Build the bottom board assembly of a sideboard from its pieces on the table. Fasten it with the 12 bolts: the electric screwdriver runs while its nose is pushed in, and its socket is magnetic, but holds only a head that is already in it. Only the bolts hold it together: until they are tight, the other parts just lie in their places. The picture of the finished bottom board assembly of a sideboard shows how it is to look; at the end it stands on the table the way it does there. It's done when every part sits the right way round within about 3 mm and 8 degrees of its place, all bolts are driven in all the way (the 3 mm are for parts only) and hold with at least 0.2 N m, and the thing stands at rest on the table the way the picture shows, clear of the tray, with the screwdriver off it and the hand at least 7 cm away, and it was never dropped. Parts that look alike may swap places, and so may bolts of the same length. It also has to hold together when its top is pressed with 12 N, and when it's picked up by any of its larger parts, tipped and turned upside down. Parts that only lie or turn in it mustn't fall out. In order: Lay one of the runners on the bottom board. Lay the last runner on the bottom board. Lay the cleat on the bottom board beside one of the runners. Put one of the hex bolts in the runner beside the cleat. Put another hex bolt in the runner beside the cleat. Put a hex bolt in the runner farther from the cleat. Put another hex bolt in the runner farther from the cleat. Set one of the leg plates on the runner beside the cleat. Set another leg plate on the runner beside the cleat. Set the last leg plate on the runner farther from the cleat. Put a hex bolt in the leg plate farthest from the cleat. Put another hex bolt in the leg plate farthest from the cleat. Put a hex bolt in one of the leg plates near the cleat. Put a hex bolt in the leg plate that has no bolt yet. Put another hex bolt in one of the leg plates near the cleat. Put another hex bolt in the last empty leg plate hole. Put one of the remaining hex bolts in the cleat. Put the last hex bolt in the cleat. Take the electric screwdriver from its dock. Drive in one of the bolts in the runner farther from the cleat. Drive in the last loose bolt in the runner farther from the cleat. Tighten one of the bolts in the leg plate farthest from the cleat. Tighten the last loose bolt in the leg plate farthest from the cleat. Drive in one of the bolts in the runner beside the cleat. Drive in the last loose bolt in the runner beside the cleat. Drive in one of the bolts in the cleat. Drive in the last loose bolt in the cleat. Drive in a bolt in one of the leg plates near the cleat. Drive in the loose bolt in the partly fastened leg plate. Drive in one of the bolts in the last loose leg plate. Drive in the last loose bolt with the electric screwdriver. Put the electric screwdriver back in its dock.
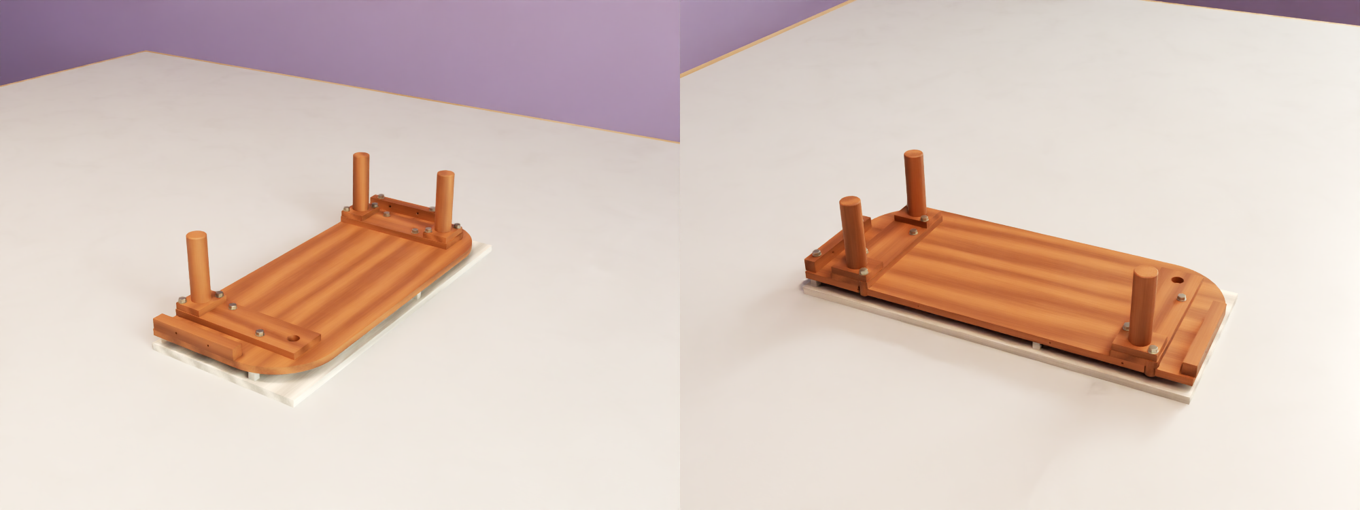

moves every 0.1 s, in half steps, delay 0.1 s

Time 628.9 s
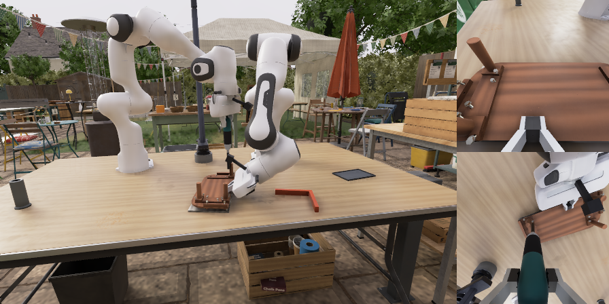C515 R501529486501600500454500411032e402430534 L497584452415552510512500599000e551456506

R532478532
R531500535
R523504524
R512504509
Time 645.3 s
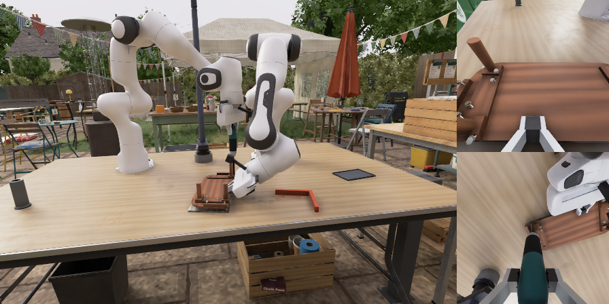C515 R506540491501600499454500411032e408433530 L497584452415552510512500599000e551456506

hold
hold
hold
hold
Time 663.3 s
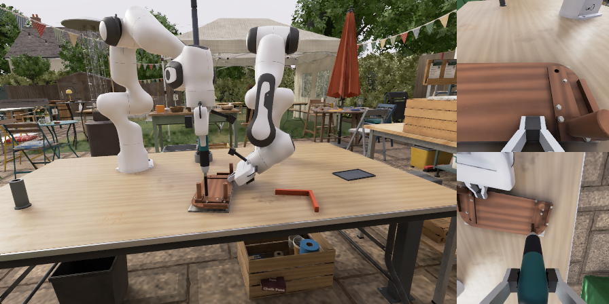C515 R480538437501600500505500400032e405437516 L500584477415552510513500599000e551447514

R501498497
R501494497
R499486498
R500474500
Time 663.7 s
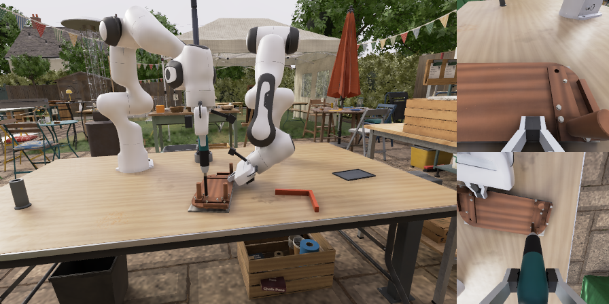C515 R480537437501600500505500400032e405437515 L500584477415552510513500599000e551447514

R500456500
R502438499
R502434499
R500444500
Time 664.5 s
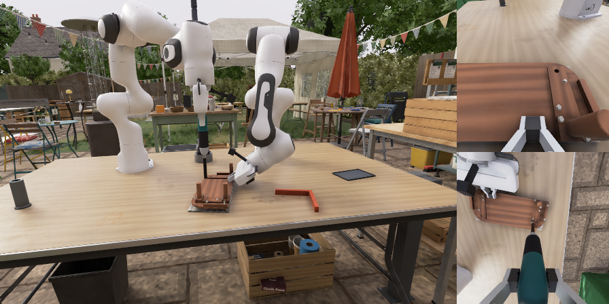C515 R481522437501600500505500400032e402434520 L500584477415552510513500599000e551447514

hold
hold
hold
hold
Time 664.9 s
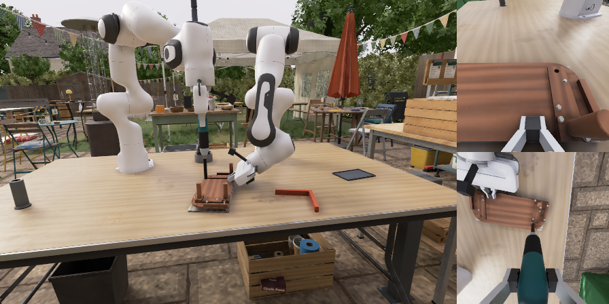C515 R481523437501600500505500400032e402434520 L500584477415552510513500599000e551447514

hold
hold
hold
hold
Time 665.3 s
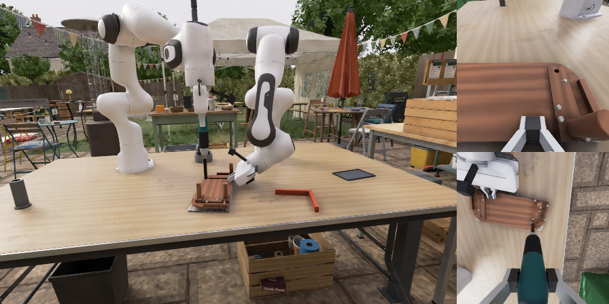C515 R481523437501600500505500400032e402434520 L500584477415552510513500599000e551447514

hold
hold
hold
hold
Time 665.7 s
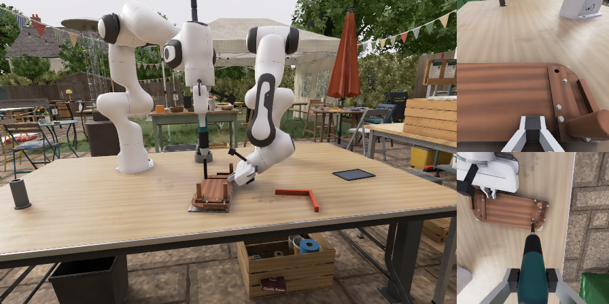C515 R481523437501600500505500400032e402434520 L500584477415552510513500599000e551447514

hold
hold
hold
R499502498500502500500
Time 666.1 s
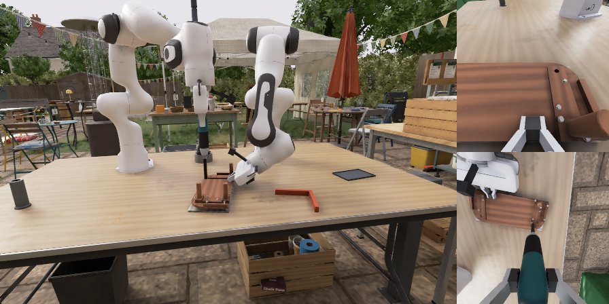C515 R481523437501600500505500400032e402434520 L500584477415552510513500599000e551447514

R499506498500506500500
R498510501500510500500
R498510501500512500500
R500510500500512500500
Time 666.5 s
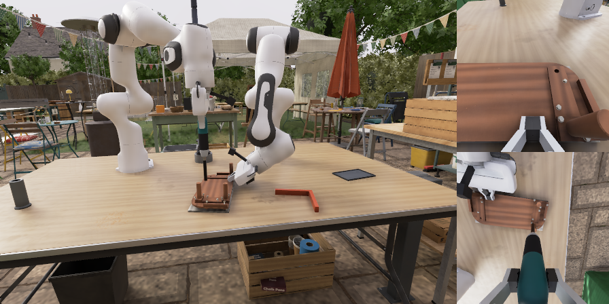C515 R480524437501600500500500400032e402434520 L500584477415552510513500599000e551447514

R500510500500510500500
R500510500500510500500
R500510500500510500500
R500510500500510500500
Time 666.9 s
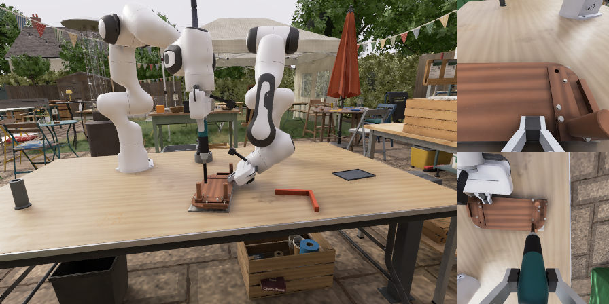C515 R480527437501600500492500400032e403435519 L500584477415552510513500599000e551447514

R500510500500510500500
R498510501500510500500
R498512501500510500500
R500512500500512500500
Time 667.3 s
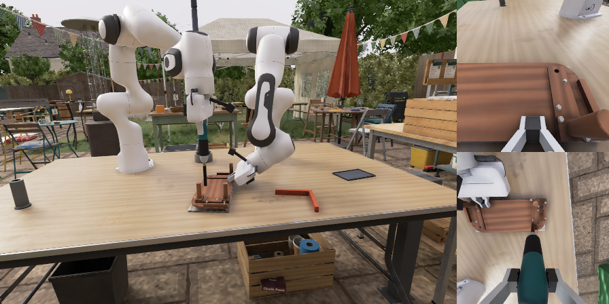C515 R480529437501600500484500401032e403435519 L500584477415552510513500599000e551447514

R500512500500512500500
R500510500500510500500
R500510500499508498500
R500510500500506500500
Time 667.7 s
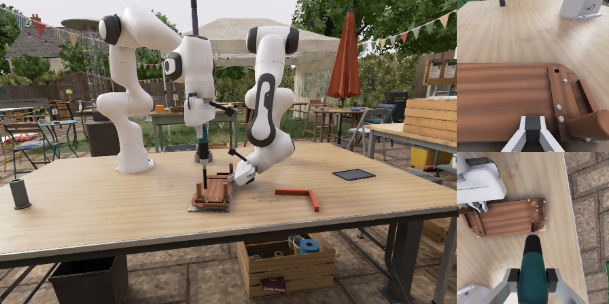C515 R480532437501600500477500403032e404435518 L500584477415552510513500599000e551447514

R500510500500506500500
R501510502500506500500
R501510502500506500500
R503512501
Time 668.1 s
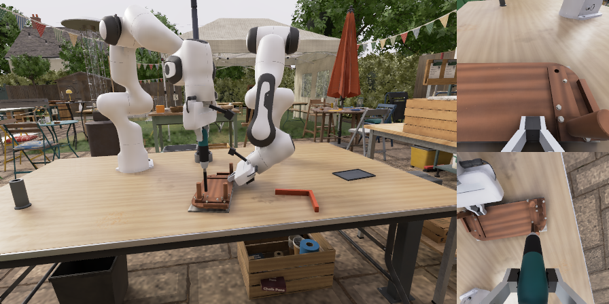C515 R480534437501600499472500404032e404436517 L500584477415552510513500599000e551447514

R502512499
R502510499
R502506499
R502504499
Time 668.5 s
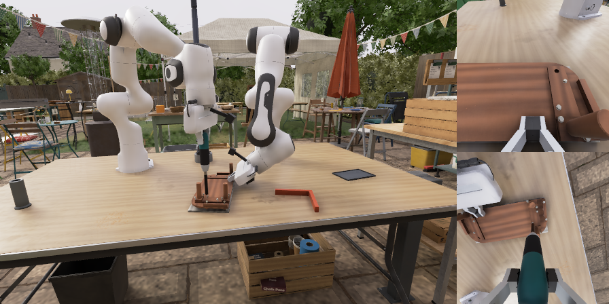C515 R481537437501600500471500404032e405437516 L500584477415552510513500599000e551447514

R500502500
R500500500
R501500497
R503500498
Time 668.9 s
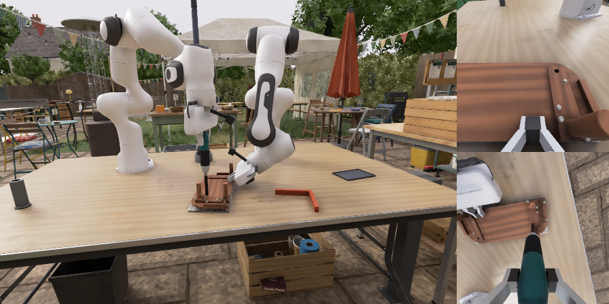C515 R481537437501600500471500404032e405437516 L500584477415552510513500599000e551447514

hold
R501500502
R499500503
R499500503
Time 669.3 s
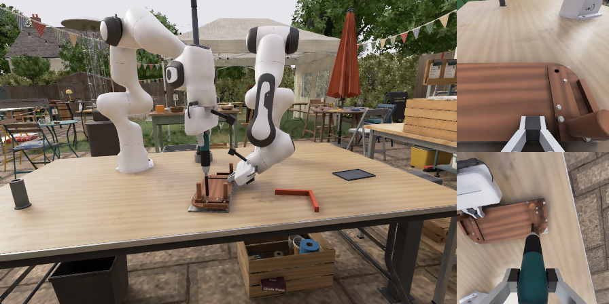C515 R481538437501600500471500404032e406437516 L500584477415552510513500599000e551447514

R498500501
hold
R499500498
hold
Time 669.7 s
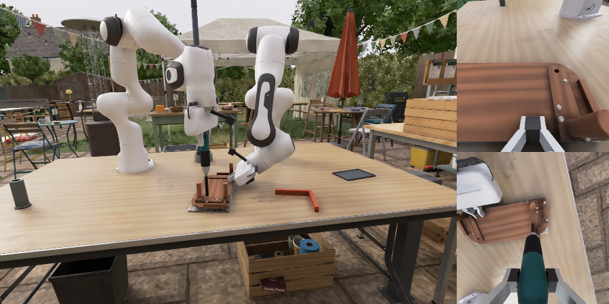C515 R481538437501600500471500404032e406437516 L500584477415552510513500599000e551447514

hold
R497500499
R496500500
R496500500
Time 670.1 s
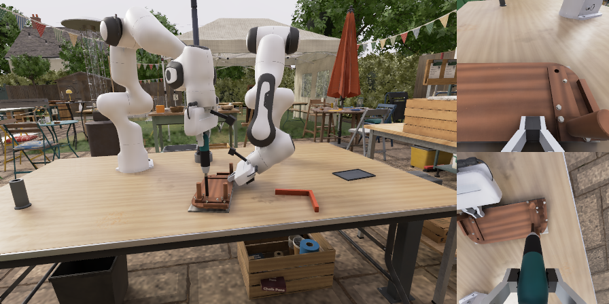C515 R481538437501600500471500404032e406437516 L500584477415552510513500599000e551447514

R497500499
hold
hold
R500502500
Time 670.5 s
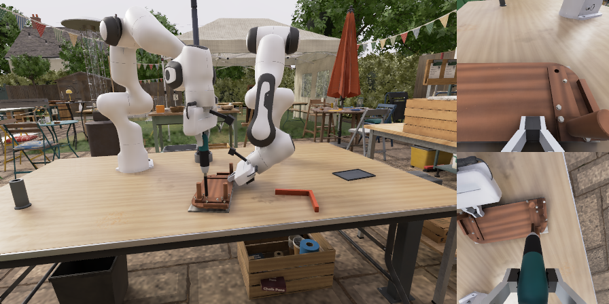C515 R480538437501600500471500404032e405437516 L500584477415552510513500599000e551447514

hold
hold
hold
hold
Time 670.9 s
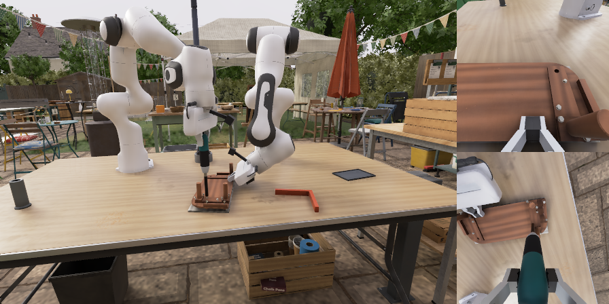C515 R480538437501600500471500404032e405437516 L500584477415552510513500599000e551447514

hold
hold
hold
hold
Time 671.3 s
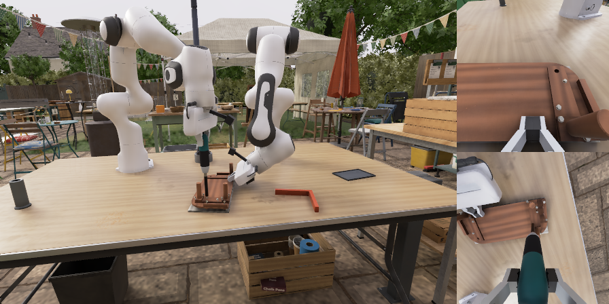C515 R480538437501600500471500404032e405437516 L500584477415552510513500599000e551447514

hold
hold
R499500498
R501500497
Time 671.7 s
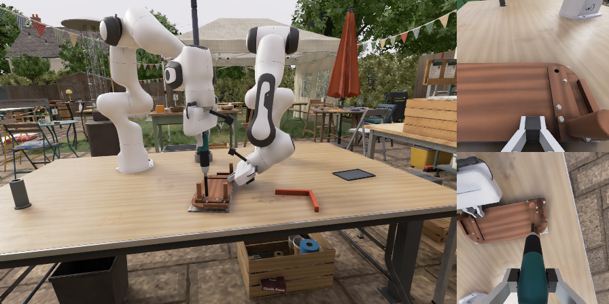C515 R480538437501600500471500404032e405437516 L500584477415552510513500599000e551447514

R503500498
R505500502
R502500503
hold
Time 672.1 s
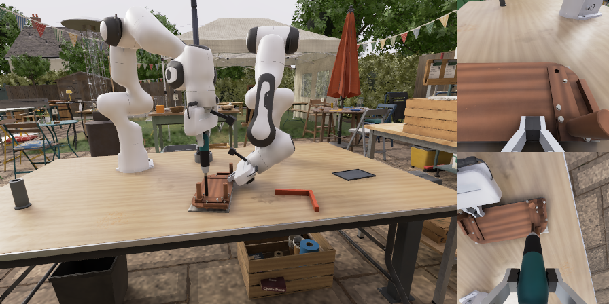C515 R481538437500600500471500404032e406437516 L500584477415552510513500599000e551447514

R498500501
R497500499
hold
hold
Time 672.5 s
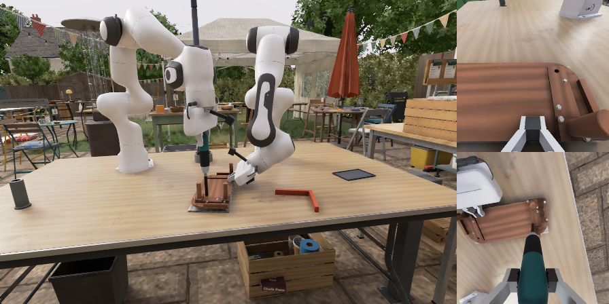C515 R480538437501600500471500404032e405437516 L500584477415552510513500599000e551447514

R499500498
R500500496
R501500497
R502500499
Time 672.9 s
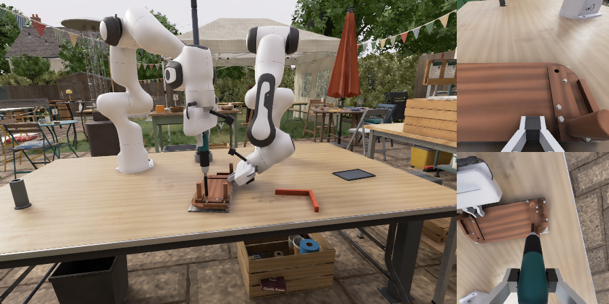C515 R480538437501600500471500404032e405437516 L500584477415552510513500599000e551447514

hold
R501500502
hold
R498500501
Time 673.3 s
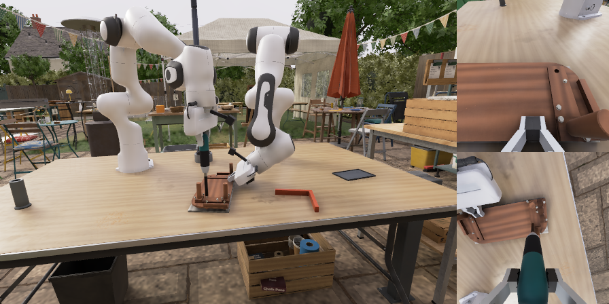C515 R481538437501600500471500404032e406437516 L500584477415552510513500599000e551447514

hold
hold
hold
hold
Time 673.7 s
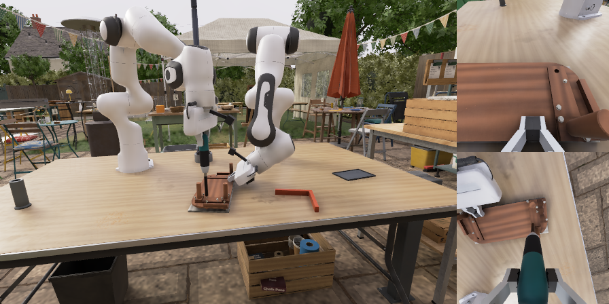C515 R480538437501600500471500404032e405437516 L500584477415552510513500599000e551447514

hold
hold
hold
hold
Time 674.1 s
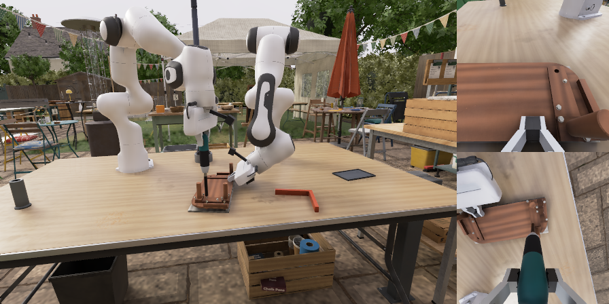C515 R480538437501600500471500404032e405437516 L500584477415552510513500599000e551447514

hold
hold
hold
hold
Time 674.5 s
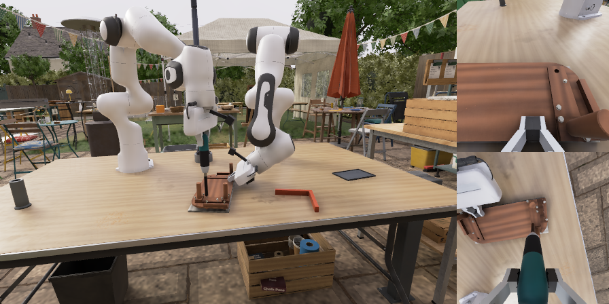C515 R480538437501600500471500404032e405437516 L500584477415552510513500599000e551447514

hold
hold
R500498500
R500496500
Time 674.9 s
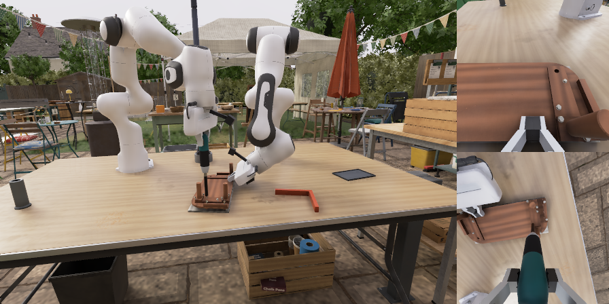C515 R480538437501600500471500404032e405437516 L500584477415552510513500599000e551447514

R502494499
R502484499
R502474499500496500500
R500462500500488500500
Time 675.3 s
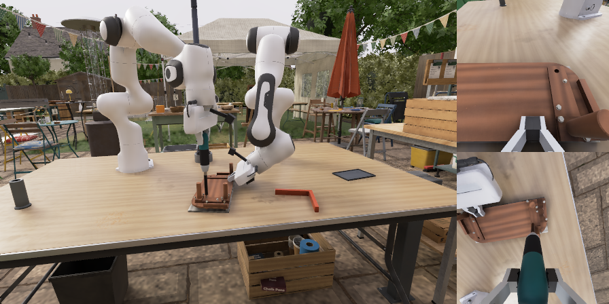C515 R480536437501600500472500404032e405437516 L500584477415552510513500599000e551447514

R500456500500478500500
R500450500500472500500
R500450500500468500500
R499458498500470500500
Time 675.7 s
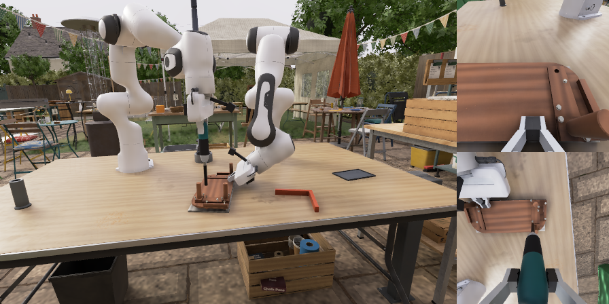C515 R480527437501600500488500401032e403435519 L500584477415552510513500599000e551447514

R501472497500474500500
R501488497500482500500
R502500499
hold
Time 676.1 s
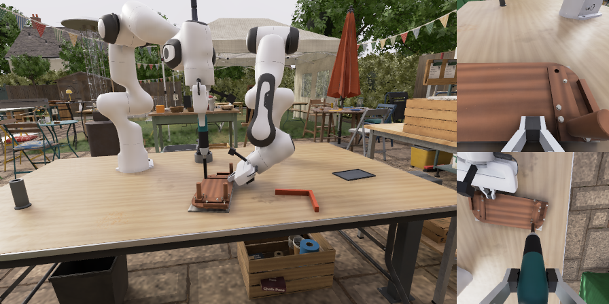C515 R480522437501600500505500400032e402434520 L500584477415552510513500599000e551447514

R501502502
hold
hold
hold
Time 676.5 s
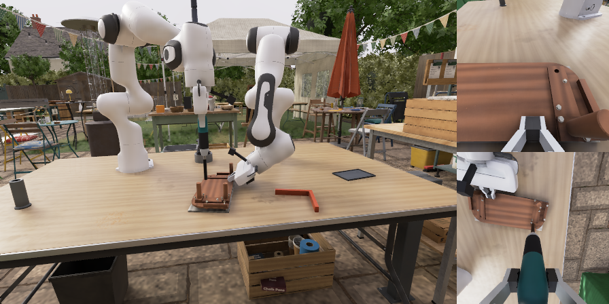C515 R481523437501600500505500400032e402434520 L500584477415552510513500599000e551447514

hold
hold
hold
R500498500500498500500
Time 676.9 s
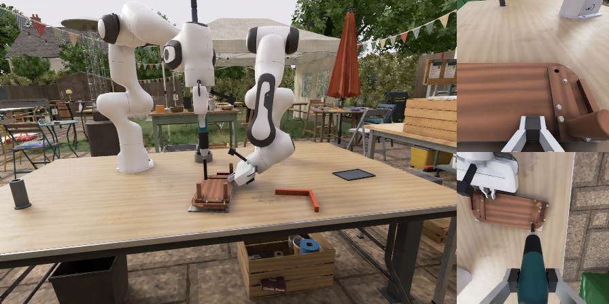C515 R481523437501600500505500400032e402434520 L500584477415552510513500599000e551447514

hold
hold
hold
hold
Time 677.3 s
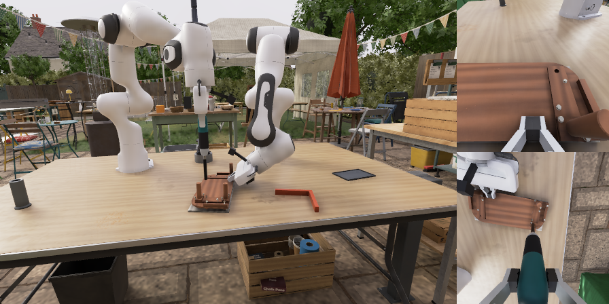C515 R481523437501600500506500400032e402434520 L500584477415552510513500599000e551447514

hold
hold
hold
R500504500
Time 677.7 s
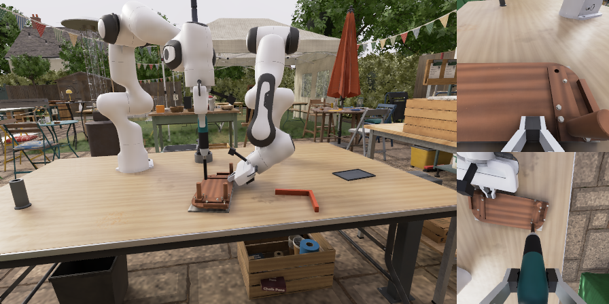C515 R481523437501600500506500400032e402434520 L500584477415552510513500599000e551447514

R500508500
R500510500
R500510500
R500510500
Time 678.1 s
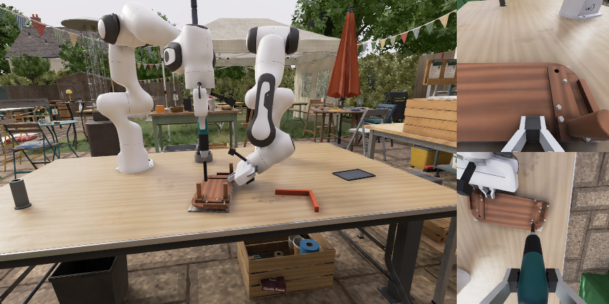C515 R481525437501600500506500400032e402434519 L500584477415552510513500599000e551447514

R500510500
R500510500
R500510500
R500510500
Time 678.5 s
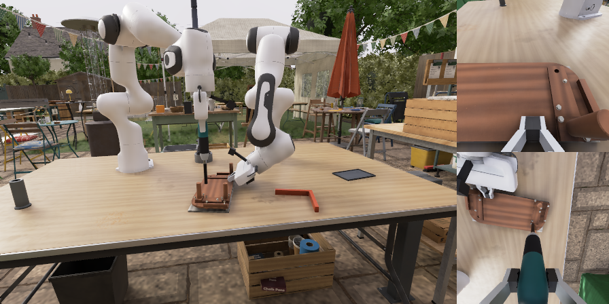C515 R481527437501600500506500400032e403435519 L500584477415552510513500599000e551447514

R500510500
R500512500
R500510500
R498510501
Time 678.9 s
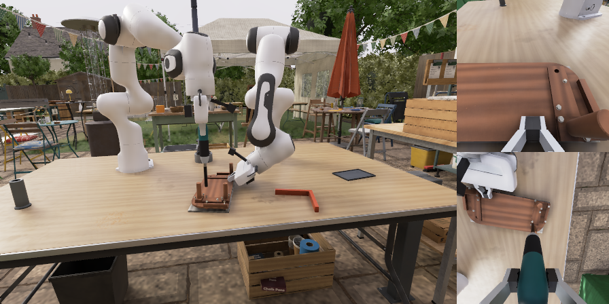C515 R481530437501600500506500400032e403435518 L500584477415552510513500599000e551447514

R498510501
R498512501
R500510500
R501510502
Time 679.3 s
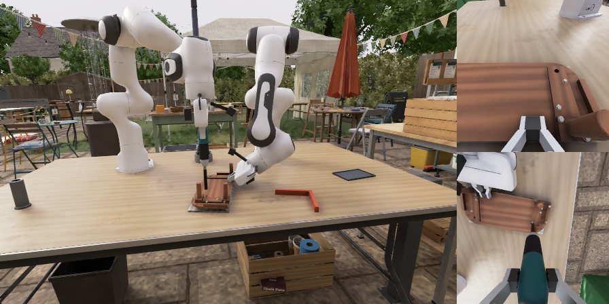C515 R480532437501600500506500400032e404436517 L500584477415552510513500599000e551447514

R501512502
R499512503
R498512501
R500510500
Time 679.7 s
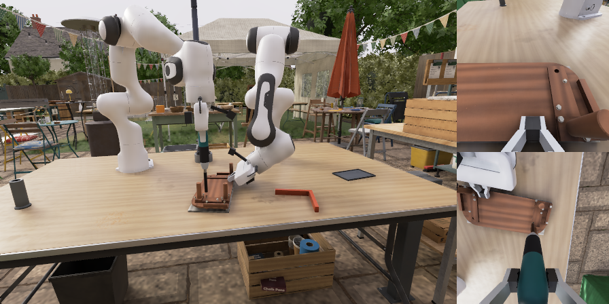C515 R480535438501600500506500400032e404436517 L500584477415552510513500599000e551447514

R500510500
R498508501
R498504501
R499502503
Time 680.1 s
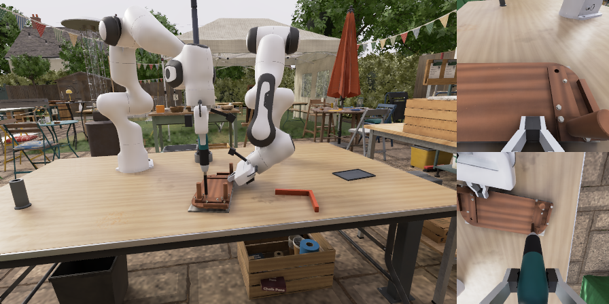C515 R480537438501600500506500400032e405436516 L500584477415552510513500599000e551447514

hold
R500500500
hold
R500500496
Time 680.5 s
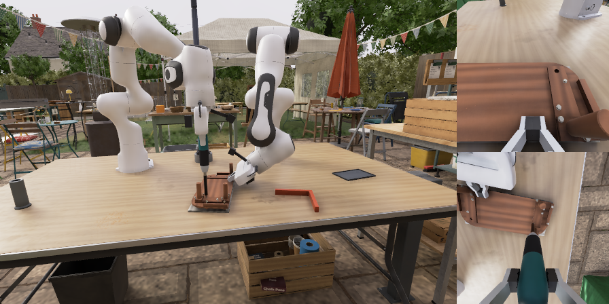C515 R480538438501600500506500400032e405436516 L500584477415552510513500599000e551447514

R500498496
hold
R502500499
hold
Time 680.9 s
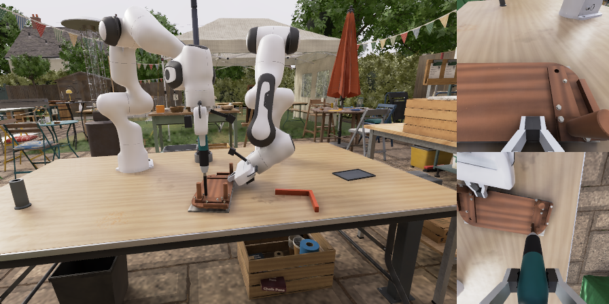C515 R480538437501600500506500400032e405437516 L500584477415552510513500599000e551447514

R501500502
R499500503
hold
hold
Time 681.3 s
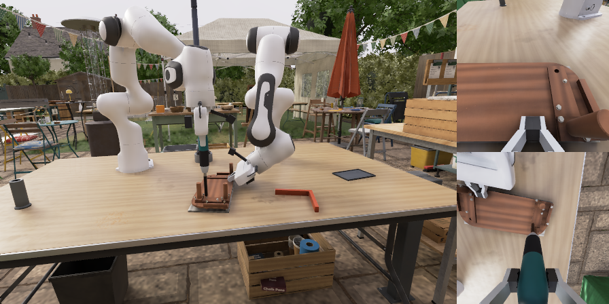C515 R480538438501600500506500400032e405437516 L500584477415552510513500599000e551447514

R501498497
hold
R503500496
hold
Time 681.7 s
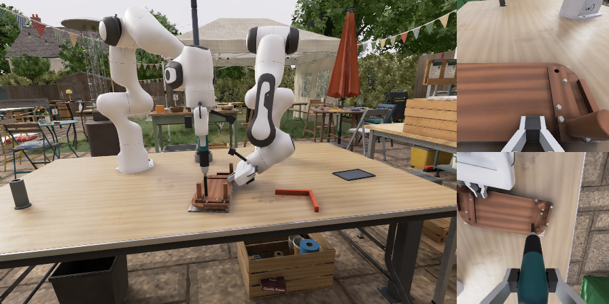C515 R480538437501600500506500400032e405437516 L500584477415552510513500599000e551447514

hold
hold
R498500501
hold
